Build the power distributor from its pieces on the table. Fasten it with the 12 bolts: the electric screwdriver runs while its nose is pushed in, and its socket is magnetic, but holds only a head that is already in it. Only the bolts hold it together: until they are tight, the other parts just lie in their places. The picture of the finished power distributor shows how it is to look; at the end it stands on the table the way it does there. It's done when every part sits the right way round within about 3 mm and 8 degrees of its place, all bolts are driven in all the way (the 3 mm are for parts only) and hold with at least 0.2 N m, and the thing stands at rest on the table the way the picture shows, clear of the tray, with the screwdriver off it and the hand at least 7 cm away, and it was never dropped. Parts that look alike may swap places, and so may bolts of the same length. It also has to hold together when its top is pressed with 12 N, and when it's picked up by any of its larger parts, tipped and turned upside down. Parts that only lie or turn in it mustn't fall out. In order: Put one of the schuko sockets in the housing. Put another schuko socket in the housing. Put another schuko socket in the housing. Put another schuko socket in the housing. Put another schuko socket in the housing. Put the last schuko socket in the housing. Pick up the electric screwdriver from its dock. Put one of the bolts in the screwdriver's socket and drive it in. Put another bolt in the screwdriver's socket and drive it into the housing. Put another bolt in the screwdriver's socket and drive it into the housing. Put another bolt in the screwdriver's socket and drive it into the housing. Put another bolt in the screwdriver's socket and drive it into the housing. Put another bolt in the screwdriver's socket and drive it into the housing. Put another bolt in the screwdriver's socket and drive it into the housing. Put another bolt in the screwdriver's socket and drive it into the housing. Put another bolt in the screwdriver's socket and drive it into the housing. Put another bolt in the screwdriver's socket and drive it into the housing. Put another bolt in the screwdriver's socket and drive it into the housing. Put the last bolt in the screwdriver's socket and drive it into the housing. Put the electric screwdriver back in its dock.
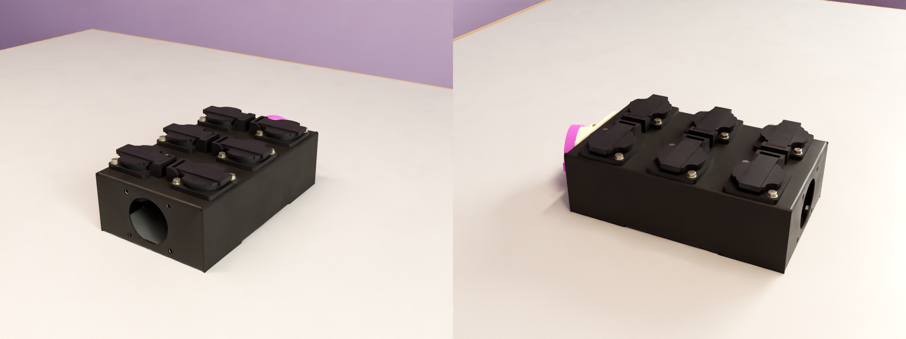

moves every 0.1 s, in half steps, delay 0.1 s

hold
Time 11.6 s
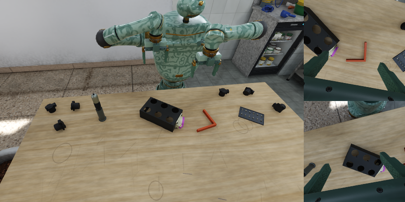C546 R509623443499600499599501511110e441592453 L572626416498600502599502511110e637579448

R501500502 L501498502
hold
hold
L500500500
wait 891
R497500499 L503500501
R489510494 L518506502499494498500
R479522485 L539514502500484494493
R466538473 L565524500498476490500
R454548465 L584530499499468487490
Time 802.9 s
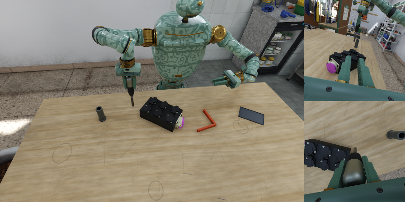C546 R470633399501600492400502506034e431592466 L592641420402506479479500598016e683646492

R397496506
R396496504
R399494505
R399492505
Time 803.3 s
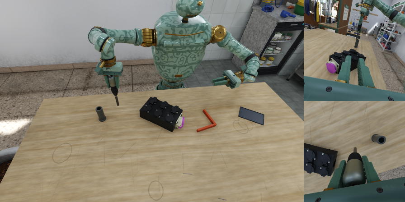C546 R448632400501600492400502506034e427596473 L592641420402506479478500598016e683646492

R399492505
R409496504
R424504504499500503500
R449514503
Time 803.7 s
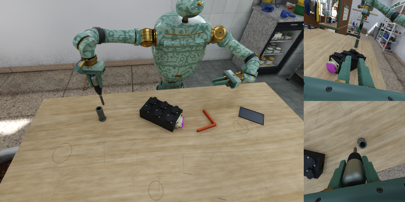C546 R427632401501600492400502506034e425598476 L592641420402506479478500598016e683646492

R475522501
R494518500
R501508502
hold
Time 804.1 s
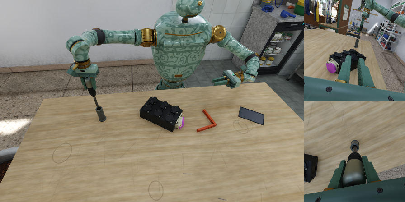C546 R423636401500600492400501506034e424600477 L592641420402506479478500598016e683646492

hold
R500496500
hold
hold
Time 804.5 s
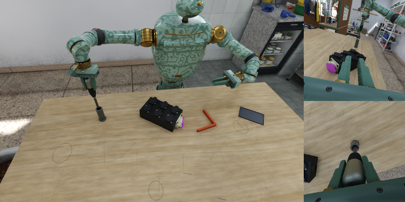C546 R423636401500600492400501506034e424599477 L592641420402506479478500598016e683646492

R501496502
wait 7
R501500502
R503512501
R504528500499500498500
R503540501
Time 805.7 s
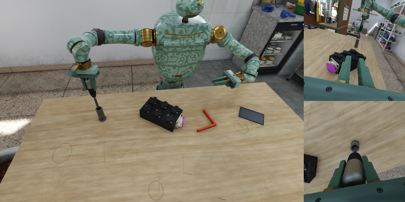C546 R424638401500600492400501506034e424601477 L592641420402506479478500598016e683646492

R501546502
R501548502
R501546502
R501546502
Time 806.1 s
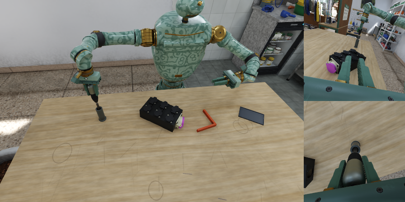C546 R424649401501600492400502506034e423605479 L592641420402506479478500598016e683646492

R501544502
R501536502
R499528503
R501522502
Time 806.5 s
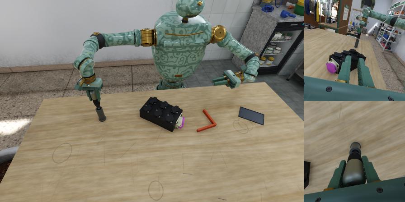C546 R424659401501600492400502506034e422607479 L592641420402506479478500598016e683646492

R500516500
R501510502
R501504502
R501502502
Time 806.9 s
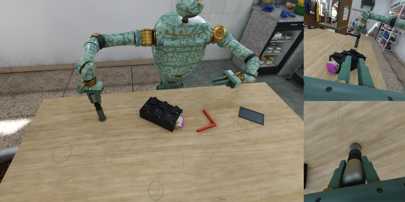C546 R424662401501600492400502506034e422608479 L592641420402506479478500598016e683646492

R501502502
R501504502
R501504502
R501502502
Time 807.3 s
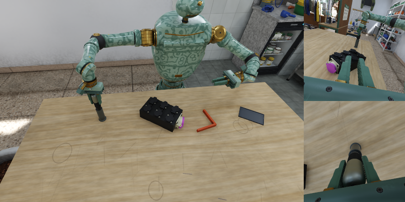C546 R424664401501600491400501506034e422608479 L592641420402506479478500598016e683646492

R501502502
R501504502
hold
hold
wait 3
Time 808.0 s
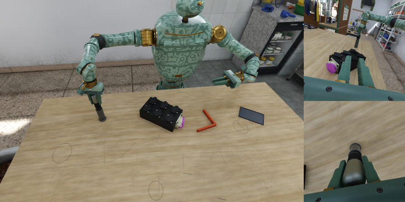C546 R424664401501600491400501506034e422608479 L592641420402506479478500598016e683646492

R501502502
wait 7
Re499544498
Le498502501
R499504503499500498522
hold
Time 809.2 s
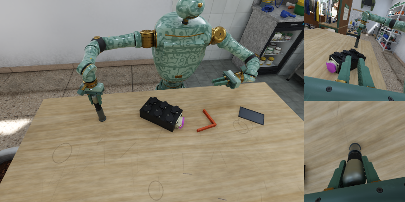C546 R424664401500600491400501506036e422611479 L593641420403506478478500598016e683646491

hold
hold
R503492501
R500474504
